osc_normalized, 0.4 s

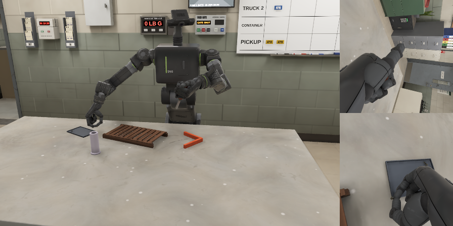R 517 -393 32, 4 31 -95, 43 -86 -27, 0, tips 17 39 106, 19 52 108, 7 45 63, -10 43 56, -22 41 51. L 762 72 353, 22 -93 28, -80 -1 59, 0, tips 68 -94 80, 21 -39 70, 5 -32 61, -11 -31 60, -28 -41 71. Base. Camera 1976 269 618, -94 -16 -31, -16 99 -1

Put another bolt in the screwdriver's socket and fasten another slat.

[0.044, 0.535, 0.116, 0.435, -0.060, 0.115, 1.00, 0.000, 0.000, 0.000, 0.000, 0.000, 0.000, 0.000, 0.000, 0.000, 0.000, 0.000, 0.000, 0.000, 0.000, 0.000, 0.000, 0.000, 0.000, 0.000, 0.000, 0.000, 1.00, 0.000, 0.000, 0.000, 0.000, 0.000, 0.000, 0.000, 0.000, 0.000, 0.000, 0.000, 0.000, 0.000, 0.000, 0.000, 0.000, 0.000, 0.000]
